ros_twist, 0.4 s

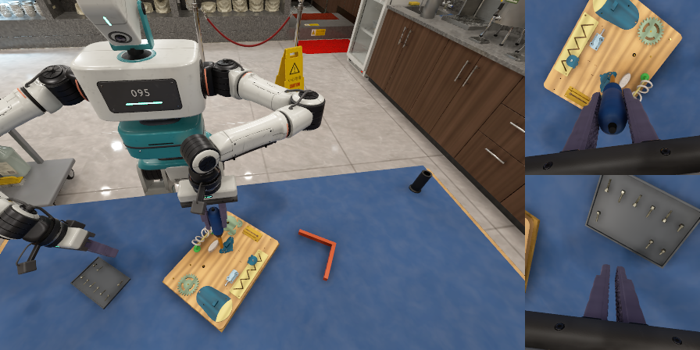R 420 -164 59, -10 35 -93, -35 -89 -29, 9. L 444 175 196, 0 0 -100, 1 -100 0, 33. Base. Camera 801 238 768, -67 12 -73, 15 99 2

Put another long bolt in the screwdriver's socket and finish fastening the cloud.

right_twist: {linear: {x: 0.025, y: -0.084, z: -0.035}, angular: {x: -0.58, y: 0.28, z: -0.70}}
right_gripper: {position: 0.010}
left_twist: {linear: {x: 0.000, y: 0.000, z: 0.000}, angular: {x: 0.00, y: 0.00, z: 0.00}}
left_gripper: {position: 0.023}
cmd_vel: {linear: {x: 0.000, y: 0.000}, angular: {z: 0.000}}
